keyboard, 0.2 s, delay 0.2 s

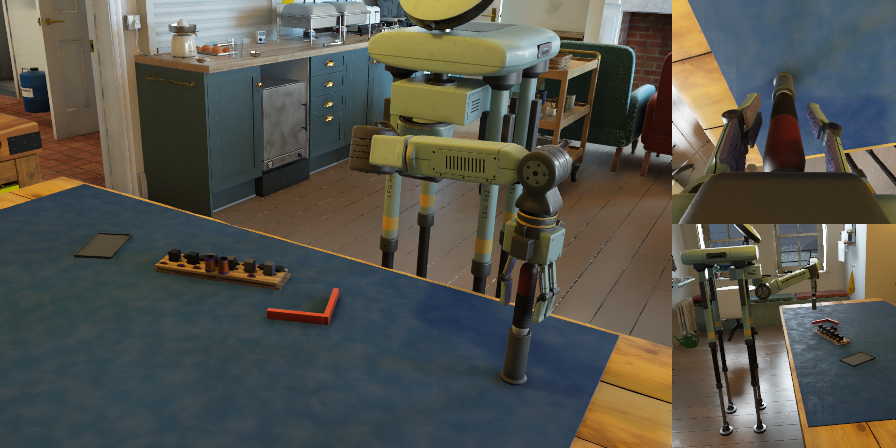R 343 549 1024, 0 100 1, -71 -1 71, 60. Base. Camera 707, 1 37 93, 100 -2 0

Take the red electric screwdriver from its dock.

> x39
